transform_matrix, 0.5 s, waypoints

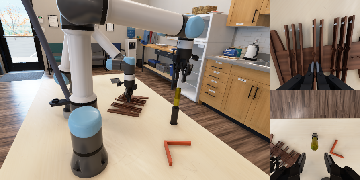R 565 -302 293, 0 0 -100, 0 -100 0, 50. L 387 2 55, 0 -1 -100, 72 70 0, 3. Camera 39 -926 521, 36 85 -37, 92 -38 3
right matrix: 1.000 -0.003 0.001 0.565 -0.003 -1.000 0.004 -0.302 0.001 -0.004 -1.000 0.293; gripper: 0.050
left matrix: -0.699 0.715 0.001 0.387 0.715 0.699 -0.005 0.002 -0.004 -0.003 -1.000 0.055; gripper: 0.003

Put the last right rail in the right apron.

left matrix: -0.699 0.715 0.001 0.387 0.715 0.699 -0.005 0.002 -0.005 -0.003 -1.000 0.053; gripper: 0.000
